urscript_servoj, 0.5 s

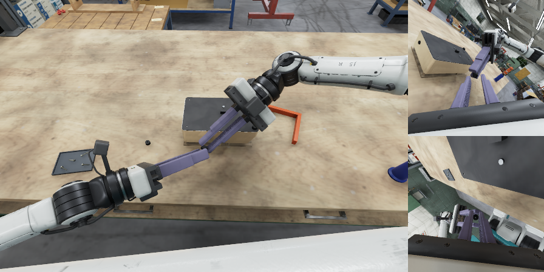R joints 86 42 -106 89 -28 63 37, 391 -37 888, -41 76 -50, -45 -65 -62, 15. L joints 22 55 -64 130 -154 10 -111, 365 -16 883, 41 -89 -20, -48 -40 78, 29. Torso joints 317. Base. Head -5 55. Camera 142 -7 1275, 58 -5 -82, -9 -100 0
servoj([1.4929, 0.7291, -1.8498, 1.5585, -0.4932, 1.1050, 0.6441]) # right
rq_move(224) # right
servoj([0.3824, 0.9543, -1.1173, 2.2772, -2.6856, 0.1691, -1.9453]) # left
rq_move(198) # left
set_torso([0.317])
set_base([0.000, 0.000, 0.0000])
set_head([-0.0911, 0.9534])

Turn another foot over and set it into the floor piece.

rq_move(234) # right
servoj([0.3993, 0.9274, -1.1135, 2.2620, -2.6190, 0.1900, -2.0049]) # left
set_base([0.000, 0.000, 0.0002])
